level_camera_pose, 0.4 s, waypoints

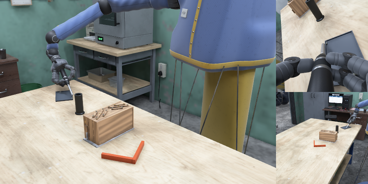R -423 522 1494, 49 50 -72, -83 53 -20, 15, tips 0 -24 159, 15 15 158, -15 13 160. Base. Camera 593, 0 37 93, 100 0 0
R394630623549550428417553480015t500500500i500500500m500500500 B500500500

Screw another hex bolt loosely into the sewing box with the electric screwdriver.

R394631624550546427421560483000t500512494i500489493m500491496
